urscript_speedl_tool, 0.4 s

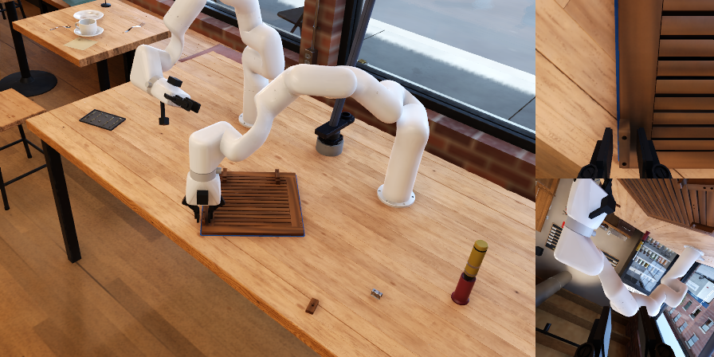R -202 896 1567, 73 0 -68, 59 50 64, 31. L -132 1096 1264, 0 100 0, 100 0 5, 26. Camera 1137, 3 60 80, 100 -6 0

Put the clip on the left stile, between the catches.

speedl(in_tool([0.000, 0.000, 0.000, 0.00, 0.00, 0.00]), a=5) # right
rq_move(167) # right
speedl(in_tool([-0.013, 0.021, -0.093, 0.00, 0.00, -0.11]), a=5) # left
rq_move(179) # left
